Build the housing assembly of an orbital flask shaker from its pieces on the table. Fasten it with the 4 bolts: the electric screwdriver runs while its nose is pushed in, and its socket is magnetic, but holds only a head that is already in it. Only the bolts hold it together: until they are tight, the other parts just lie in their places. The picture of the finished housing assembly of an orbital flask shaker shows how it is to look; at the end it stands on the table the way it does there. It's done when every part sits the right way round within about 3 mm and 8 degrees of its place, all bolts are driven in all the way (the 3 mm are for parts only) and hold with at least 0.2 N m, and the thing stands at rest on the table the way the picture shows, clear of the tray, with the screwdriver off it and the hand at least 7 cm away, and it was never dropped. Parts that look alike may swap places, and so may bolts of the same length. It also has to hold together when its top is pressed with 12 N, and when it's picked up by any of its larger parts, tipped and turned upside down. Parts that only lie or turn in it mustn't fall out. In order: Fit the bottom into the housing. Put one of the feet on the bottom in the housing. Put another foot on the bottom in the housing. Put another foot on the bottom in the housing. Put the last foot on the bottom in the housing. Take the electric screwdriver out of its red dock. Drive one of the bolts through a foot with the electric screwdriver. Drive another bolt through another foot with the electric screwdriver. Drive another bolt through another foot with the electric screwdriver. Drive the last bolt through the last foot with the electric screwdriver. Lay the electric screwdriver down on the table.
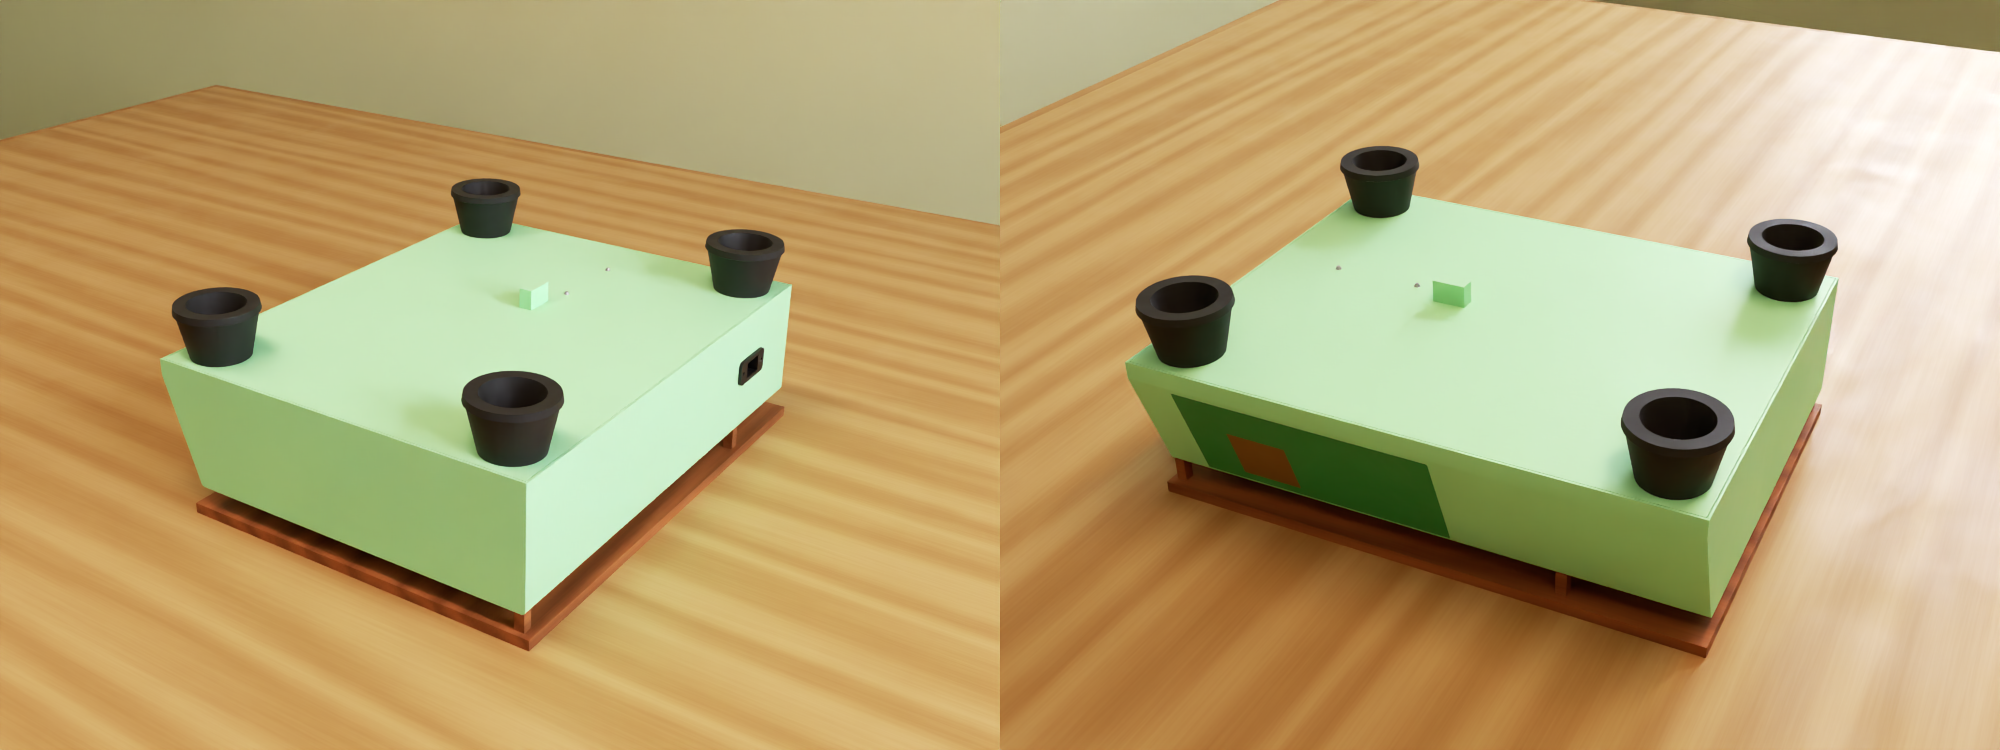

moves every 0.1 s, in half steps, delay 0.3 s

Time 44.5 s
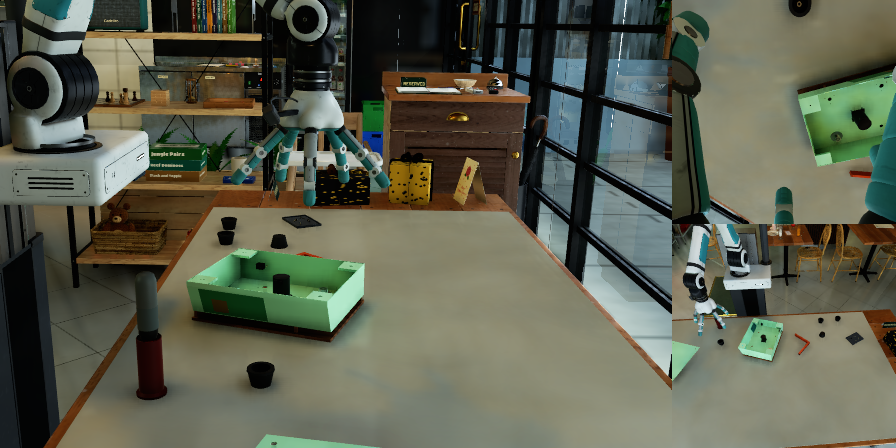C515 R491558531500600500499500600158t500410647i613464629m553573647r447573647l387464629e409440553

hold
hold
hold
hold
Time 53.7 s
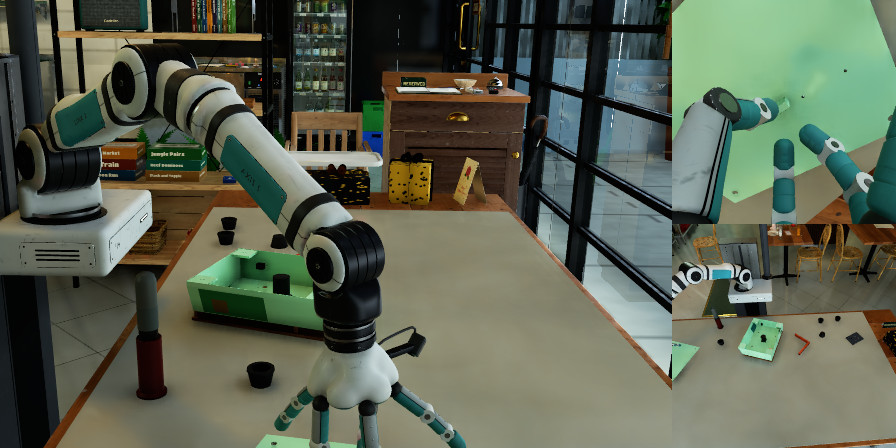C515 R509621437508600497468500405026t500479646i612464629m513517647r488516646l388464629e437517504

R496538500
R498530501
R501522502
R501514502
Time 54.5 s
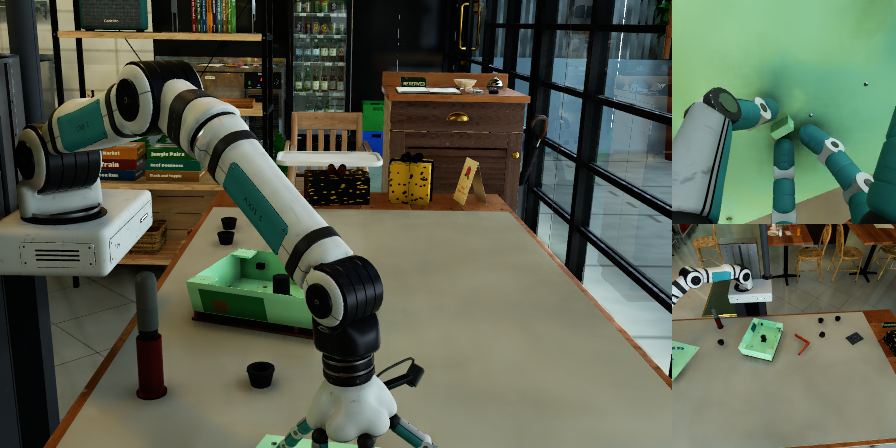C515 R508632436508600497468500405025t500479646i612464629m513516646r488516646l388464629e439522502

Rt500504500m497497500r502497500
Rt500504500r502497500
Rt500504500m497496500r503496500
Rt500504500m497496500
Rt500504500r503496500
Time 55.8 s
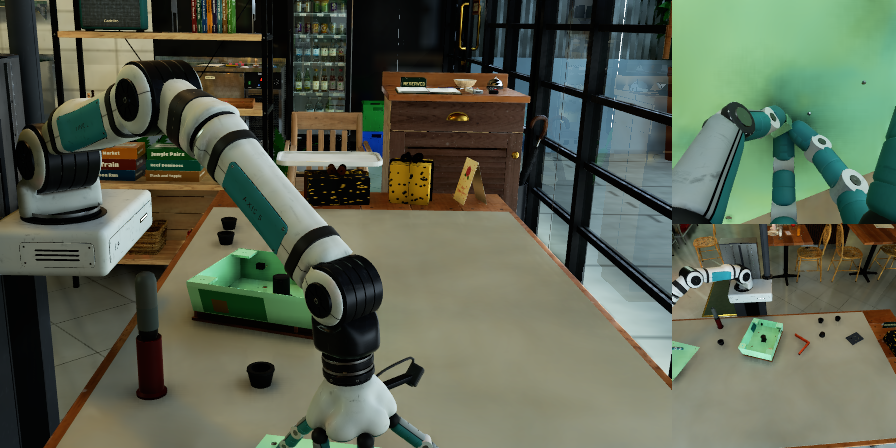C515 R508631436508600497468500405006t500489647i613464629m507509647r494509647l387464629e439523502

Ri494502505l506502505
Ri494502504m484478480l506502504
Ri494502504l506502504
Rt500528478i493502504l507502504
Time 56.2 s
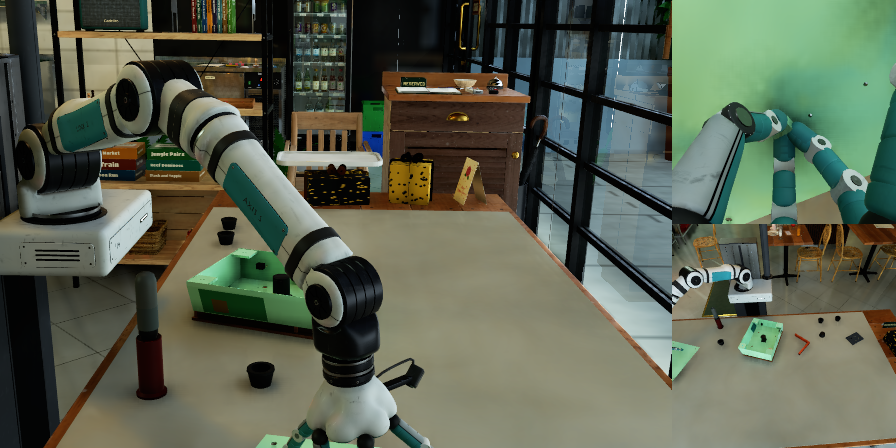C515 R508632436509600497468500405003t500491645i606466635m506508646r494508646l394466635e439522502

Ri493502504l507502504
Ri493502504l507502504
Ri494502503l506502503
Ri494502503l506502503
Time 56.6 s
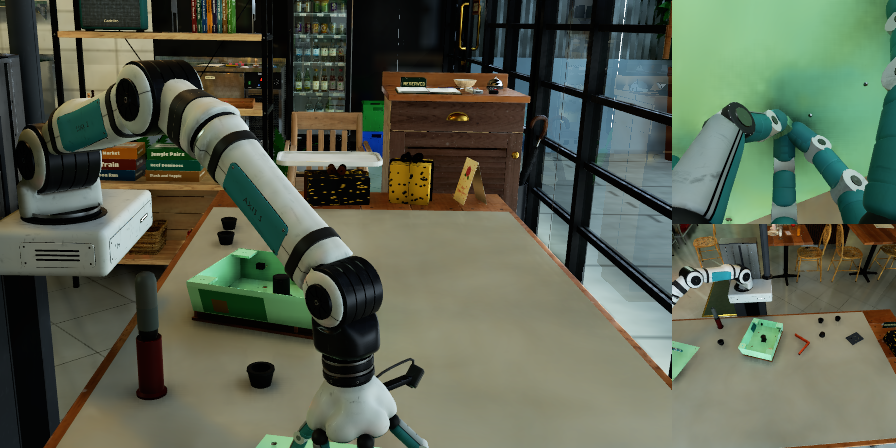C515 R508632436509600497468500405003t500491645i598468640m506508646r495508646l402468640e439522502

Ri496501502l504501502
hold
hold
hold
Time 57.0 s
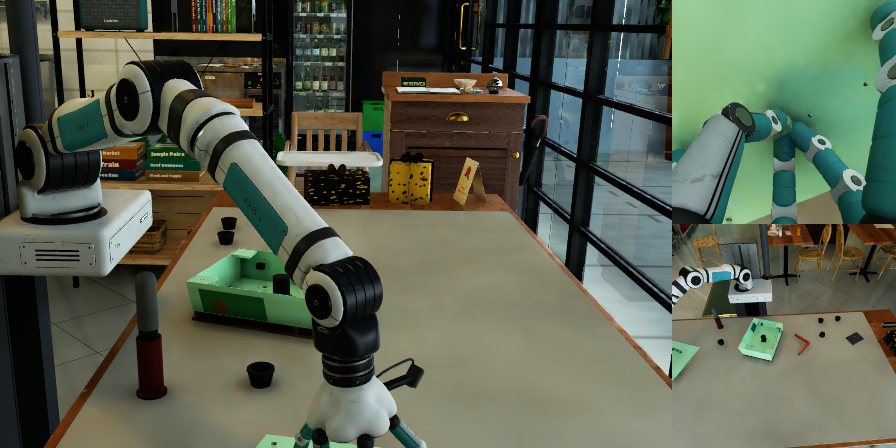C515 R508632436509600497468500405003t500491645i590471644m506508646r495508646l410471644e439522502

hold
hold
hold
hold
hold
hold
hold
hold
hold
hold
hold
hold
hold
Rr515478480
hold
hold
hold
Rm484477479
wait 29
R498494501
R497482502
R495468508500498500500
R495450518499492498500
R489440535497480499500
R482446557497468499500m485477479
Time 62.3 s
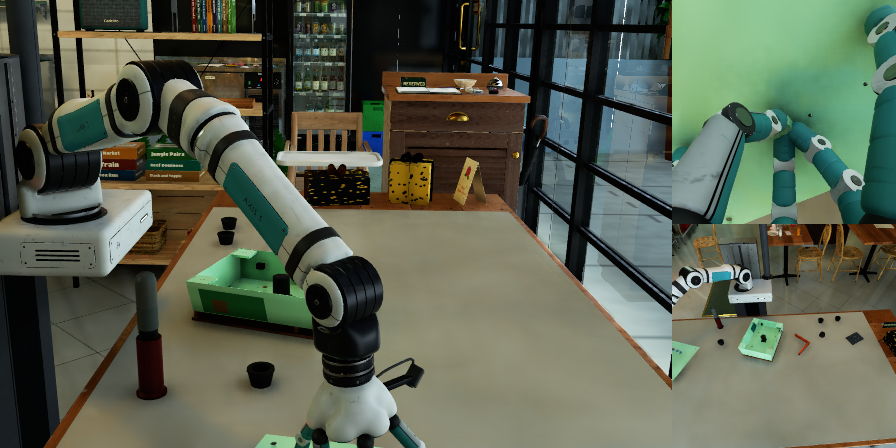C515 R508631437508600497468500405003t500491646i589471645m506508646r494508646l411471645e438520503

R480458572500460500500
R481468578500456500500
R483474580500454500500
R479476582498454501500
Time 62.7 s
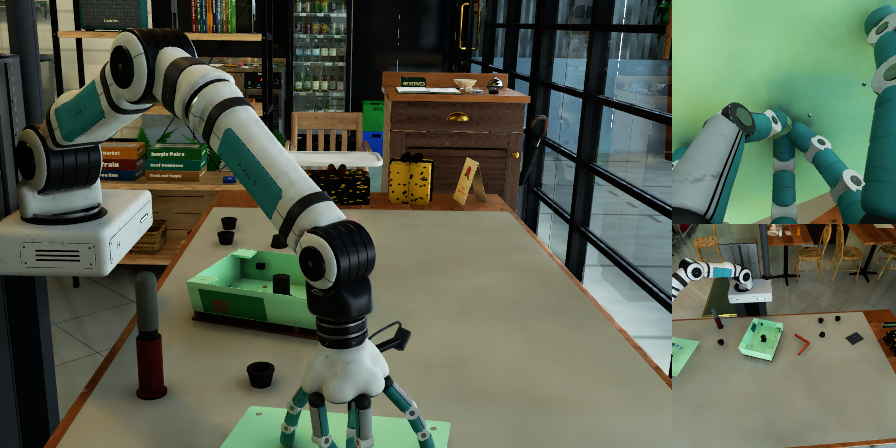C515 R505621446509600498486499401003t500491646i589471645m506508646r494508646l411471645e434506510

R476476582498456501500
R477474583501456502500
R479474585501454502500
R477472583500454500500
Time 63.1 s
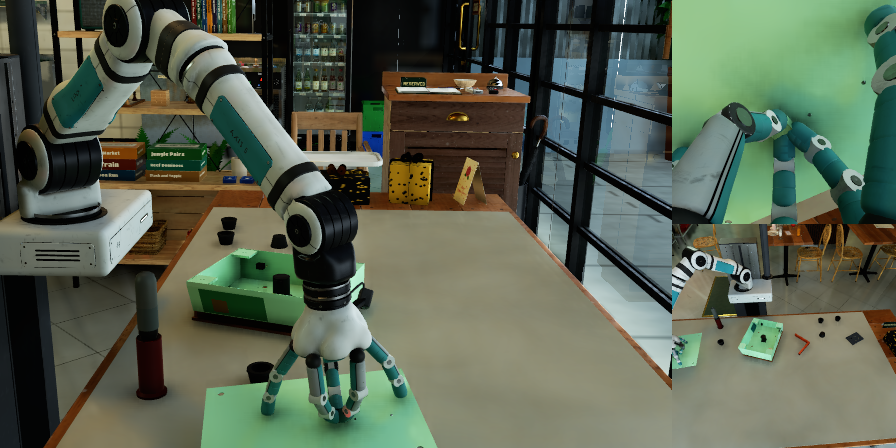C515 R501617464509600500521498402003t500491646i589471645m506508646r494508646l411471645e430494519

R479474582500456500500
R478476581500456500500
R479480582500454500500
R479482582498454501500
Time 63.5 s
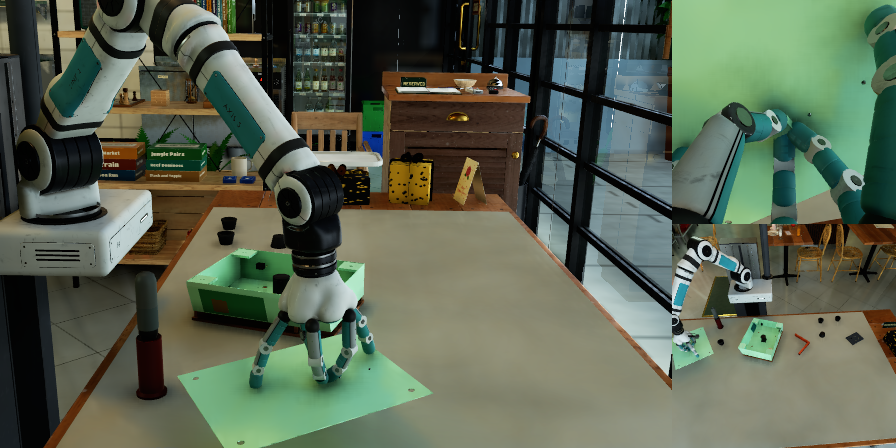C515 R496612482508600502553497415003t500491646i589471645m506508646r495508646l411471645e425485529

R478482581499456503500
R477482579501456502500m485476479
R479482578500454500500
R481480578500454500500
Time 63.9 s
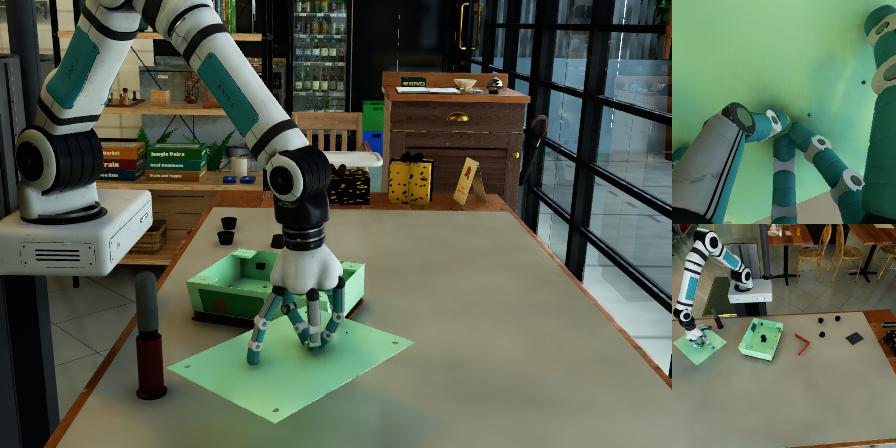C515 R492609500507600504579497439003t500491646i589471645m506508646r495508646l411471645e420479538

R484480579500454500500
R484482579501454502500
R483484580501454502500r515477480
R481486581500454500500
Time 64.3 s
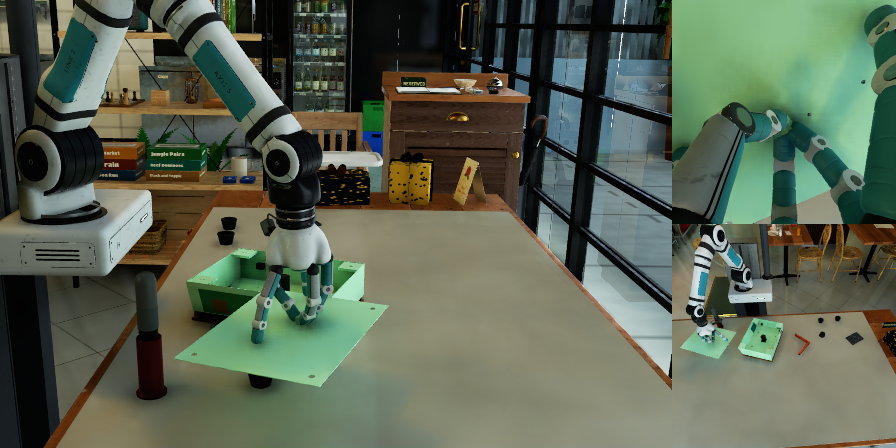C515 R487606518505600505595497470003t500491646i589471645m506508646r495508646l411471645e415474546

R478488581500454500500
R475486583500456500500
R476484584500456500500
R479482585501454502500
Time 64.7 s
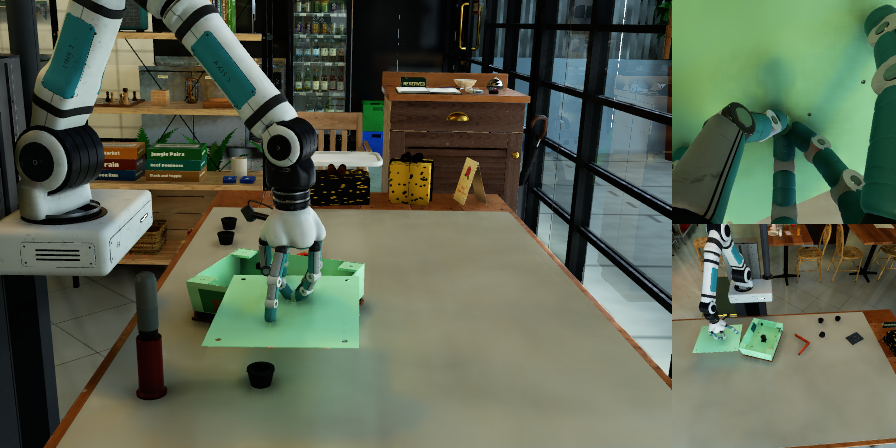C515 R483604536502600505600498505003t500491646i589471645m506508646r495508646l411471645e410471553

R479484585501454502500
R477490583500454500500
R478494581500454500500
R481494578501454502500
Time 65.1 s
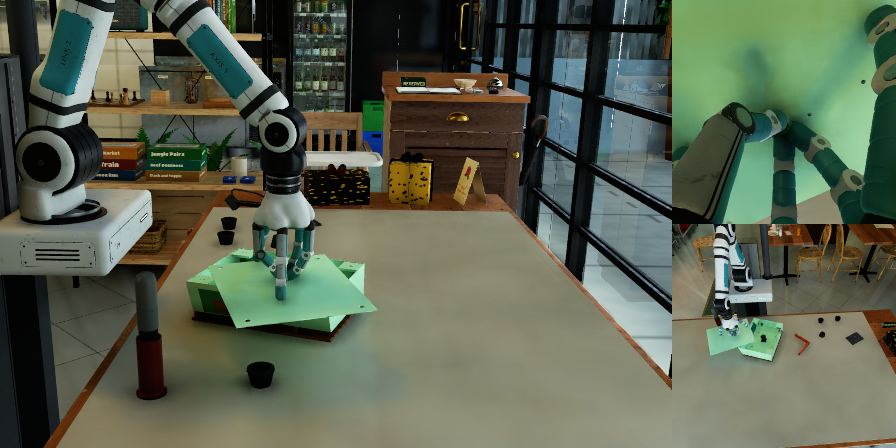C515 R478602555500600505592498539003t500491646i589471645m506508646r495508646l411471645e404469559

R484492579501454502500
R483492580500454500500
R481494581500454500500
R476498582501454502500
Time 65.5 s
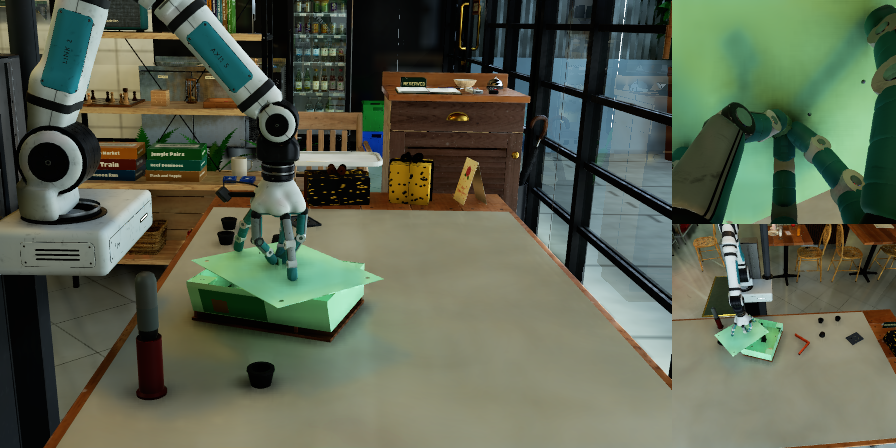C515 R474601573498600503572499569003t500491646i589471645m506508646r495508646l411471645e401468563

R479506571501460502500
R482514554500468500500r514477480
R489512531502480499500
R495502510503492501500
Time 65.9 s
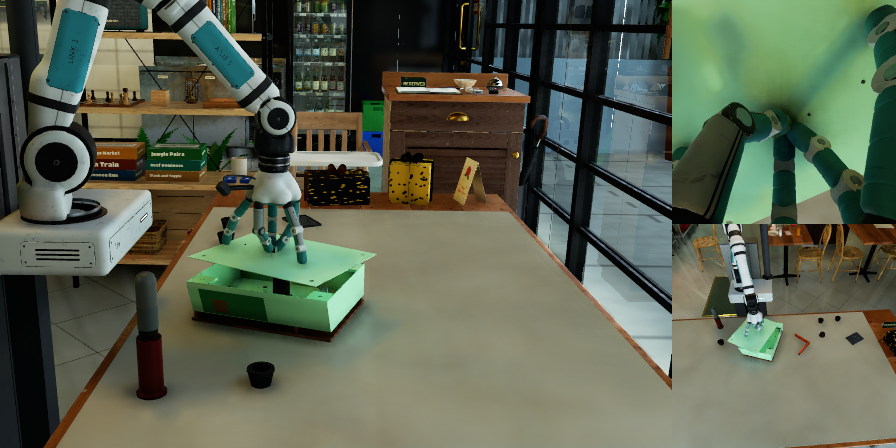C515 R469602591496600501544501590003t500491646i589471645m506508646r495508646l411471645e402469568

R497496499
Rt500527478
hold
R499494498
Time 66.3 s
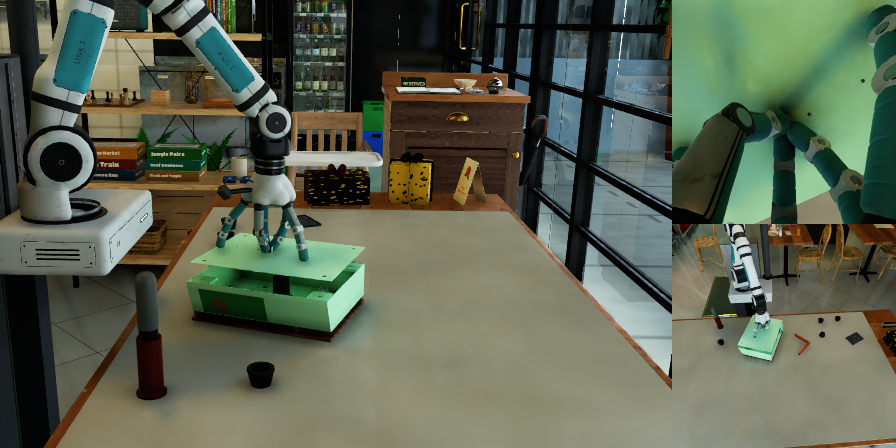C515 R467605597496600501532500595003t500491646i589471645m506508646r495508646l411471645e403469570

hold
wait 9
R496506498499502498500
R493520500501504497500
R492522498
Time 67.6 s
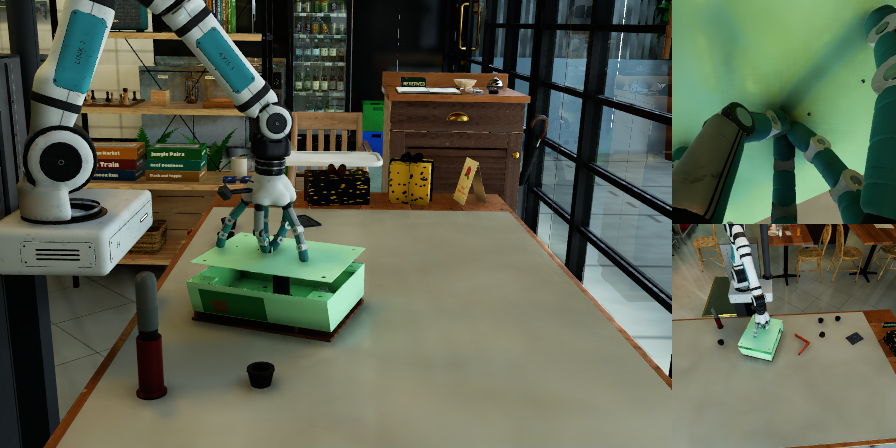C515 R467605597496600501532500595003t500490646i589471645m506508646r495508646l411471645e403469570

R493518497
R496514498
R498512497
R498506497
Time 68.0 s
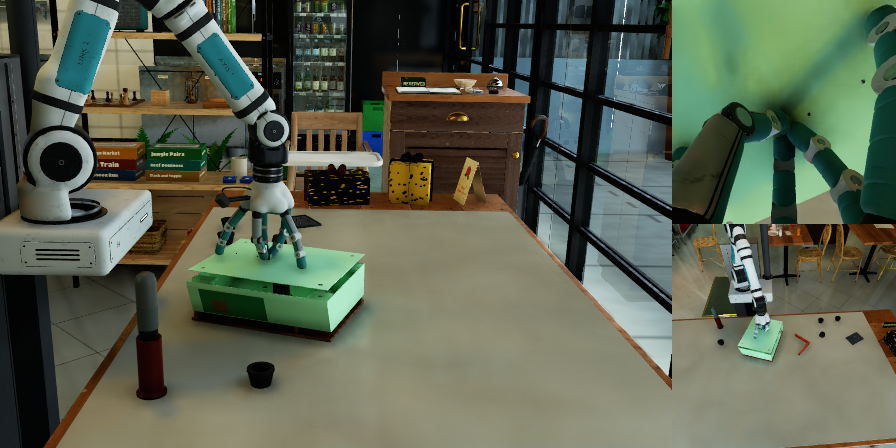C515 R466610597497600502534500594003t500490646i589471645m506508646r495508646l411471645e406470571

R499504498
R497502499
R497502499
hold
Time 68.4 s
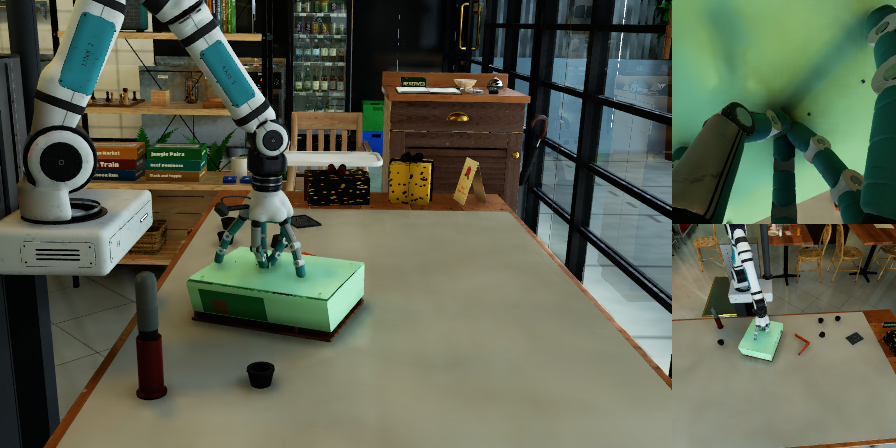C515 R466613597497600502534500594003t500490646i589471645m506508646r495508646l411471645e409471572

hold
hold
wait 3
Rm486477479
hold
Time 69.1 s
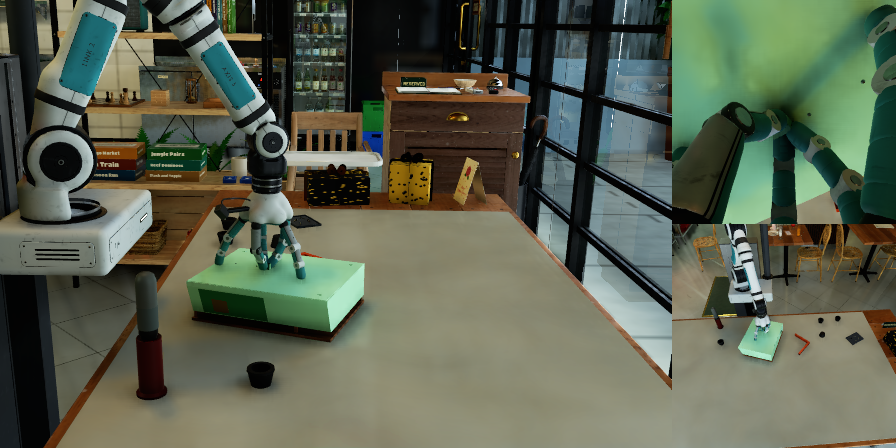C515 R466614597497600501534500594003t500490646i589471645m506507646r495507646l411471645e409471572

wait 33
Rr513477480
Rm487476480
hold
hold
hold
hold
hold
hold
hold
hold
hold
hold
hold
R498500497
R500500496
R500500493t500528478
R502498492
R502498492
hold
hold
R498498504
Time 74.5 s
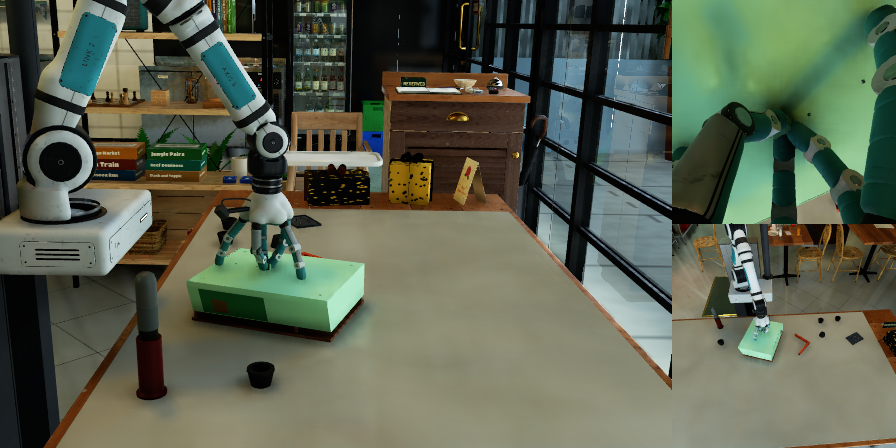C515 R467614596497600502534500594003t500490646i589471645m506507646r495507646l411471645e409471572

R495498508
R493498512
R492498510
R494498506m487477480r513478481
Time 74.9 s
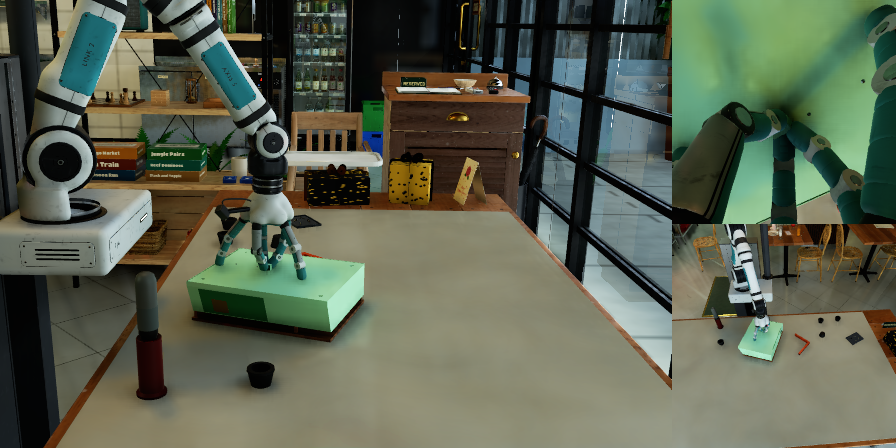C515 R467614597497600501534500594003t500490646i589471645m506507646r495507646l411471645e409471572

R497498502502500499500r514478481
R499496498m488478481
R500496496500500500500
hold
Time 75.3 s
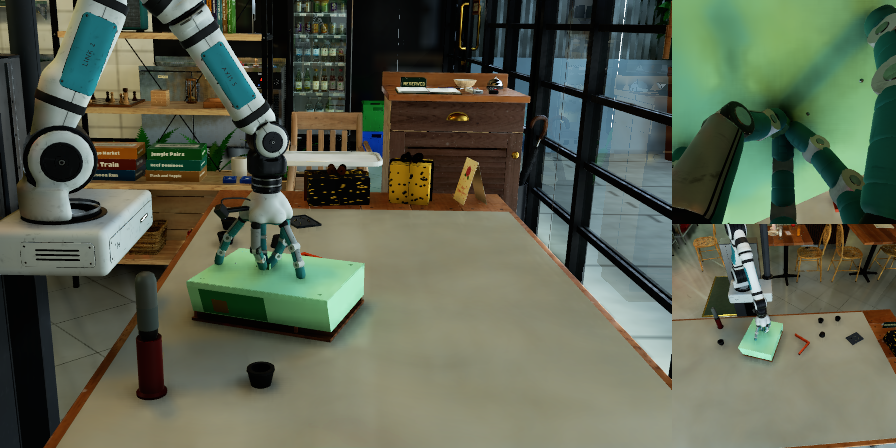C515 R466614598497600501534500594003t500489646i589471645m505506645r494507645l411471645e409471572

Rt500529477
Rr513478481
hold
hold
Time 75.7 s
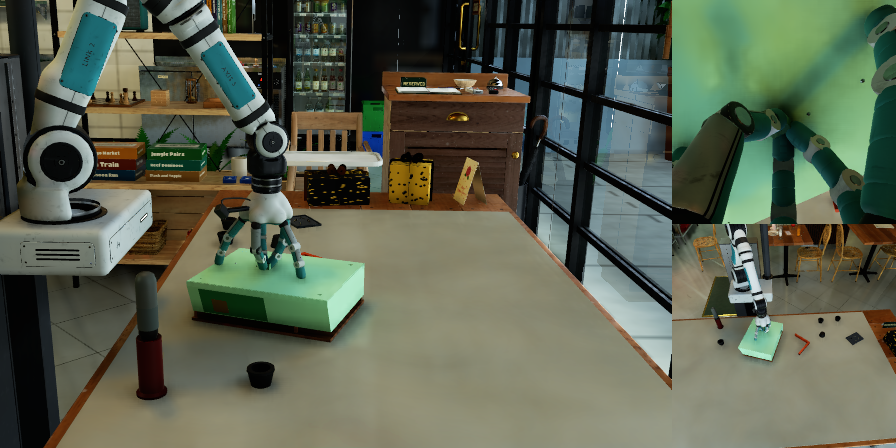C515 R466614597497600501534500594003t500490646i589471645m506507645r494507645l411471645e409471573

hold
hold
hold
hold
Rm488477480
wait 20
Rm488477481
hold
hold
Rt500529476
hold
Rr512478482
hold
hold
hold
hold
hold
hold
hold
hold
R498498497
R496500498
R495502496t500529477
R492502495
hold
R492502495
hold
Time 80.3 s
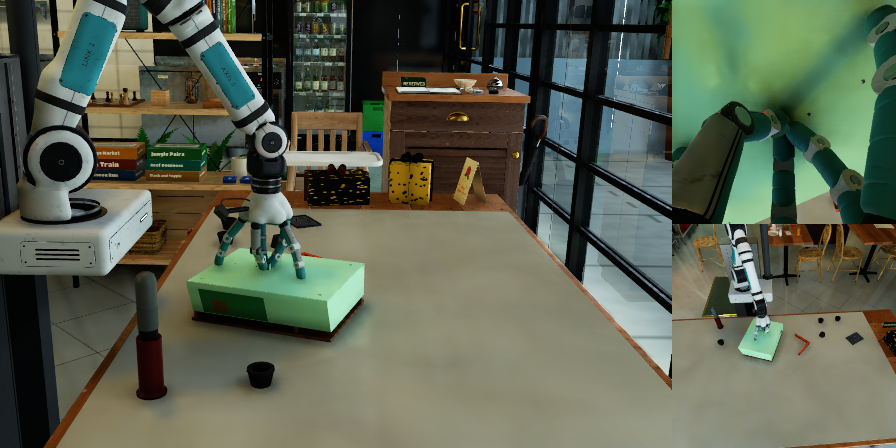C515 R466614597498600501534499594003t500490645i589471645m505507645r494507646l411471645e409471572

R499502498r512477481
R503502501
R508502502
R511500502r512478482
hold
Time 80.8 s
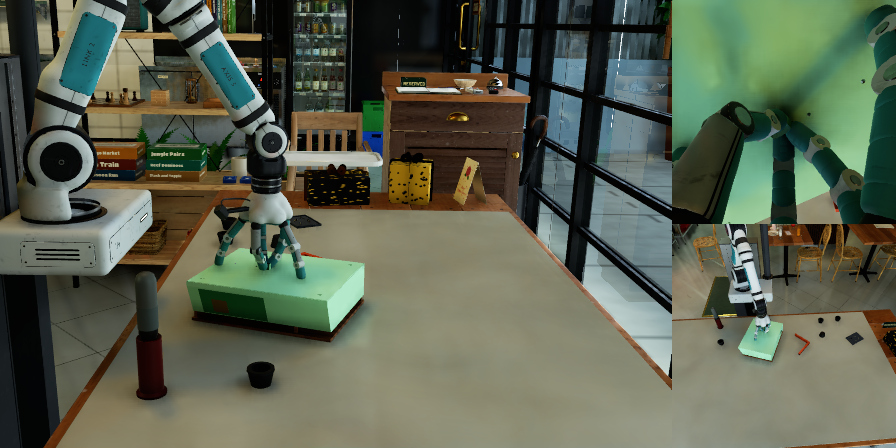C515 R466614597497600501534500594003t500490646i589471645m506507645r494507645l411471645e409471572

R506500501
R502500499
R499502498
R499502498
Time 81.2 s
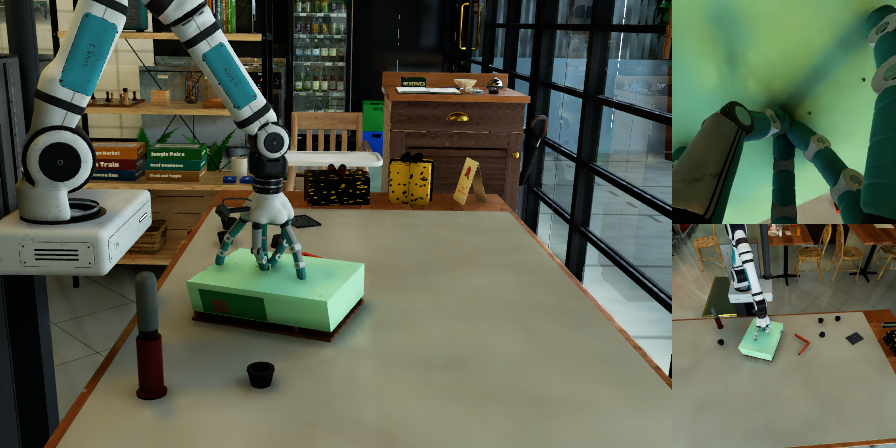C515 R466614597497600501534500594003t500489646i589471645m506506645r495507645l411471645e410472573

R499502498
Rr511478482
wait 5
Rt500530476
hold
hold
hold
hold
Rr511478483
hold
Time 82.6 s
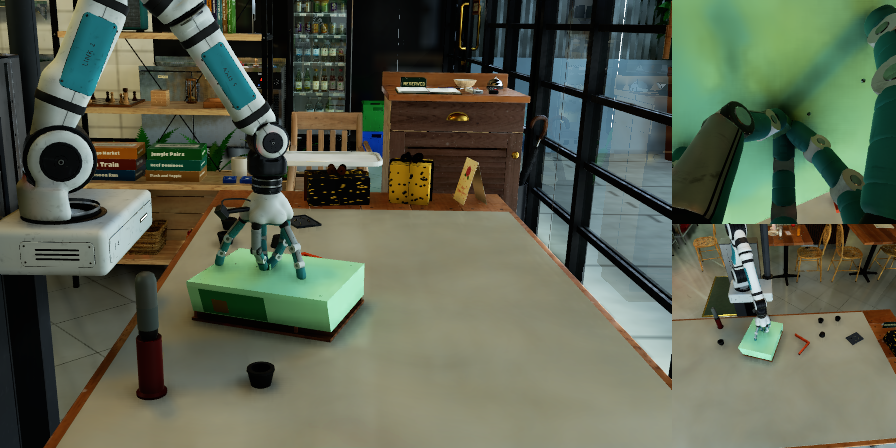C515 R466614597497600501534500594004t500489646i589471645m506507646r494507646l411471645e410472573

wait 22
Rr510478483
hold
R499500498
Rt501530476
R500502500t500516489m494488491r506488492
Rt500500499m500499500r501500500
Rt500499500m500501500r500501500
Rm500501500r499501500
Rt500500499
Rm500501500r499501500
Rt500496500i502499499m502504500r497504500l498500499
Rt500491500i512496494m505508500r494509500l488496494
Rt500489501i513496492m506510501r493511501
Rt500490501i515495490m506509501r493510501l482494487
Rt500492502i512496491m504507501r495508502l487496490
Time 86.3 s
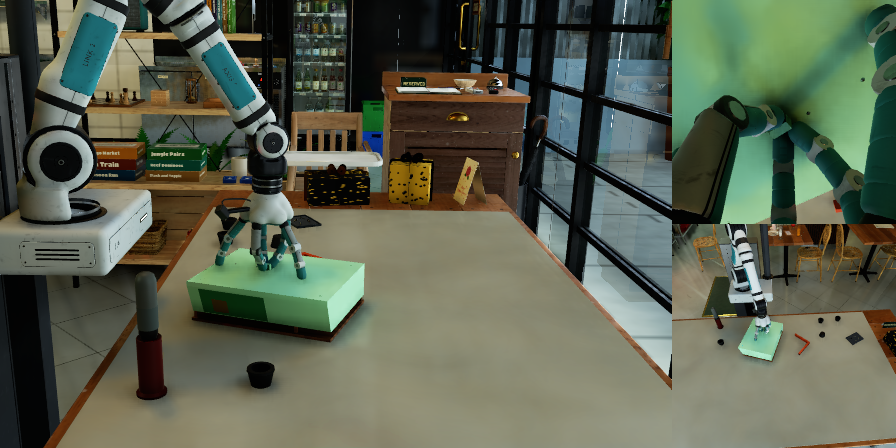C515 R466614598498600501534500594013t500484645i593470644m509511645r491511645l407470644e410472573

Rt500496502i511496491m502504501r497504502l489497491
R498498497t500502500i506498495m498498499r501499500l495499496
R498494497t500514494i499500501m492488494r507490495l501500500
R499482498t500525485i494502505m486480487r513482488l505501504
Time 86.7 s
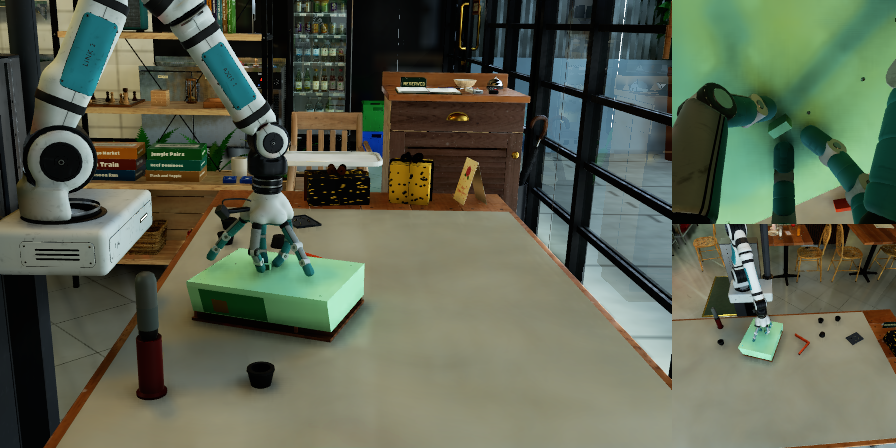C515 R467614598498600501534500594031t500476646i609464632m514519646r486519646l389464631e410472573

R497468499t500525482m485480485r514480485l506502505
R497462499t500513492i494502505m491489492r509488492l506502505
R500464500t500483511i506498495m507512508r494511508l495499496
R502472499l493498494
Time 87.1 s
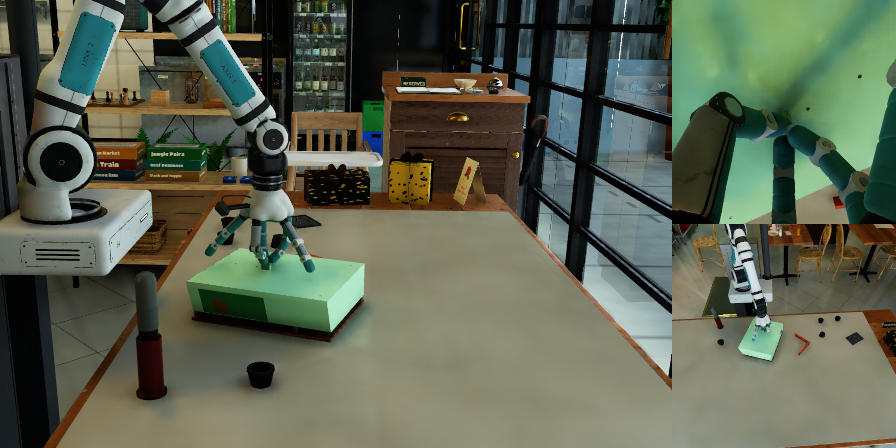C515 R466611597498600501534500594000t500496635i606465635m505505639r494506639l392465633e407470571

hold
Rt500496501l498499498
hold
Rt500501500i501500499
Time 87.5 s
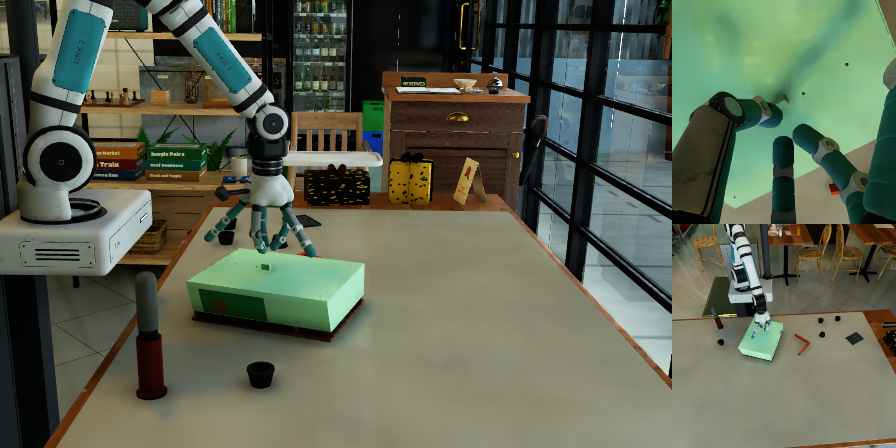C515 R467605598498600501534500594023t500480646i612463630m511515646r489515646l388464630e403469570

hold
Rt500499501
hold
hold
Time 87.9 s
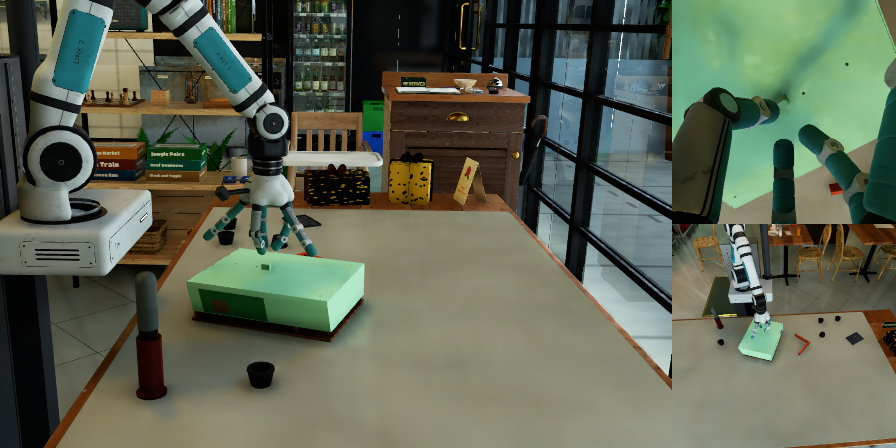C515 R467605598497600501534500594025t500480646i611464630m512517646r488516647l387463629e403469570

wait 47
Rt500498501m501501501r499502501
Rt500486504i497501502m508511504r492511504l505502504
Rt500464507i488504509m522530507r478530507l514505511
Rt500447502i480507513m533546502r467546502l522507514
Rt500449496i481506511m532544496r468544496l520506511
Rt500466494m521529493r479529493
Rt500482495i494502502
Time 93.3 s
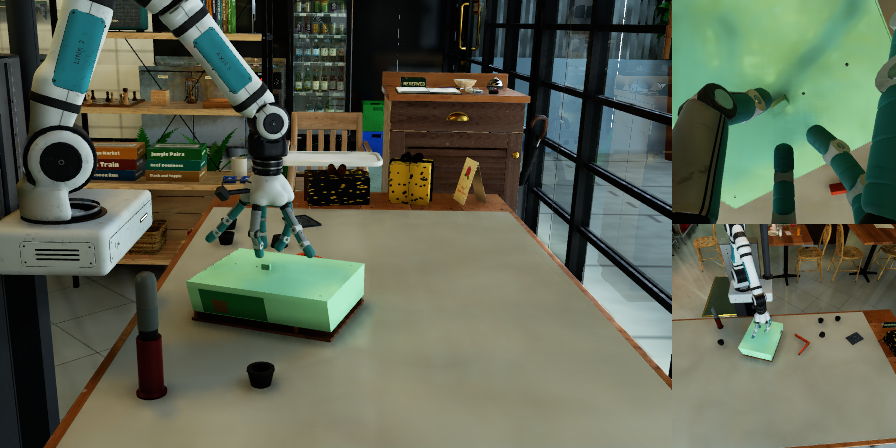C515 R467605598497600501534500594073t500454653i601467639m526535653r474535653l398467639e403469570

hold
hold
Rt500501500
Rt500502500
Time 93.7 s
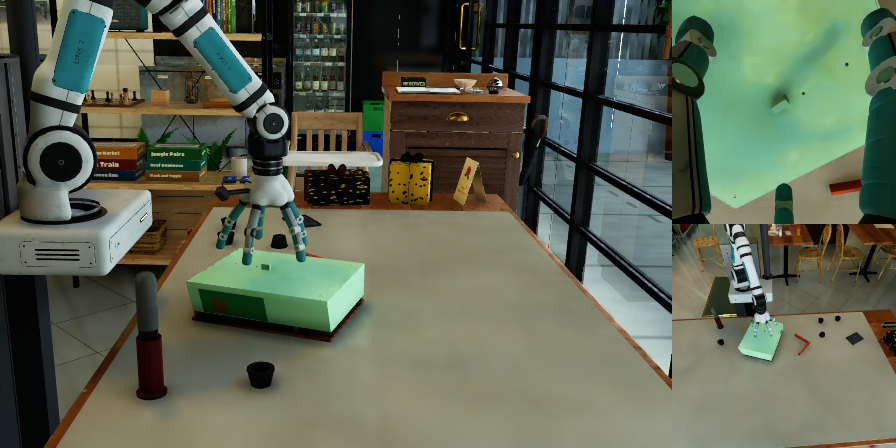C515 R467605598497600501534500594158t500410647i586472647m552571647r448571647l414472647e403469570

R499488484t500506500i496501500m498497500r502497500l504502500
R500474462t500508500i493502500m496494500r504494500l508503500
R501472438t500510500i491503500m494492500r506492500l510503500
R501484416t500510499i491503499m494492499r506492499l510503499
